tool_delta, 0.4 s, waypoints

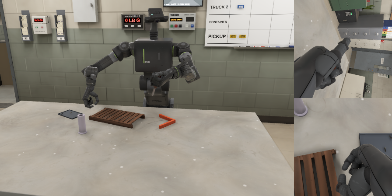R -339 553 1525, 50 86 -7, -80 44 -40, 2, tips 17 35 106, 18 59 108, 7 44 74, -10 40 66, -22 39 59. L -3 274 1243, -96 -29 -2, 16 -58 80, 0, tips 68 -94 80, 21 -39 70, 5 -32 61, -11 -31 60, -28 -41 71. Base. Camera 618, 0 31 95, 100 1 0

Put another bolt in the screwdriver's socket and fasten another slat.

R452562470468484509502t500499500i500501500m500500500r500500500l500500500 L511497499504501500500t497499500i500498495m500496496r500497496l500499498 B500500500
